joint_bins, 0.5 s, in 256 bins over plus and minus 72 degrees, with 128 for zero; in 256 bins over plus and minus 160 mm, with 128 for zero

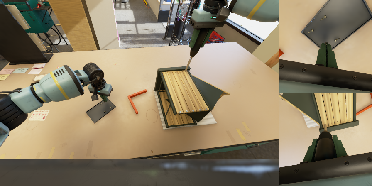R joints 129 28 -91 58 98 -101 25, 630 -249 332, 1 0 -100, -11 99 0, 36. L joints 89 34 -78 85 -111 86 -143, 545 205 37, 0 0 -100, 21 98 0, 2. Torso joints 427. Base. Head 0 52. Camera 178 0 569, 62 0 -79, 0 -100 0

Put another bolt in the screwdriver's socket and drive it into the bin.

128 128 128 128 128 128 128 60 120 133 147 136 147 117 161 0 128 128 128 128 128 128
